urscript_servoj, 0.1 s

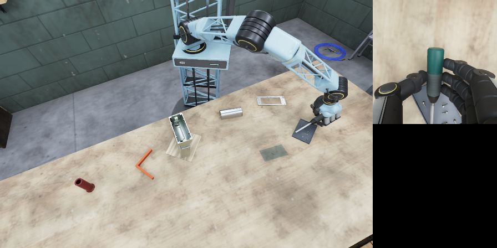R joints -40 64 41 79 -32 40 46, 356 785 65, -18 25 -95, 80 60 1, 25, tips 0 -26 176, 30 23 178, 0 23 178, -30 23 178. Torso joints 506. Base. Camera 1110 251 970, -53 -20 -82, -21 97 -10
servoj([-0.7032, 1.1254, 0.7227, 1.3754, -0.5621, 0.7035, 0.8018])
rq_move(213)
set_thumb([0.000, -0.026, 0.176])
set_index([0.030, 0.023, 0.178])
set_middle([0.000, 0.023, 0.178])
set_ring([-0.030, 0.023, 0.178])
set_torso([0.506])
set_base([0.000, 0.000, 0.0000])

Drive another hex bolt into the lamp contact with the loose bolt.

servoj([-0.6857, 1.1274, 0.7301, 1.3779, -0.5595, 0.7065, 0.7801])
rq_move(238)
set_thumb([0.000, -0.002, 0.165])
set_index([0.030, 0.009, 0.174])
set_middle([0.000, 0.008, 0.173])
set_ring([-0.030, 0.008, 0.173])
set_base([0.000, 0.000, -0.0001])
